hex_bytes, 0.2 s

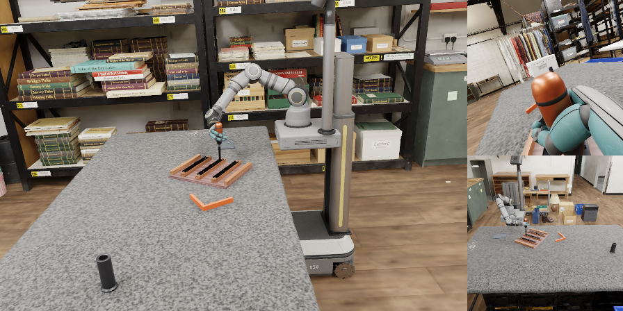R -80 590 1744, 66 38 -64, -67 -9 -74, 0, tips 12 28 101, 17 35 103, 4 36 101. Base. Camera 743, -2 36 93, 100 6 0

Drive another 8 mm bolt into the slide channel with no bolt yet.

7D17F7816800800800FFF800800800800800800800800800800800800
